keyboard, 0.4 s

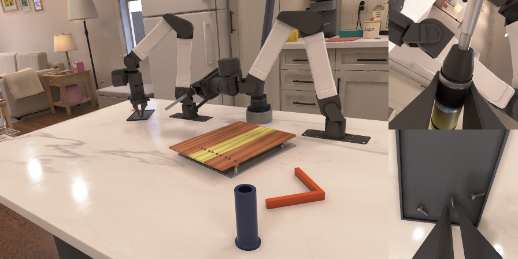R -280 391 1421, 1 100 -1, 97 0 24, 11. L -22 256 1218, -48 4 88, -34 -93 -14, 31. Camera 411, -3 32 95, 100 10 0

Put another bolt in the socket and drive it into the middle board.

R> f3 L> x5
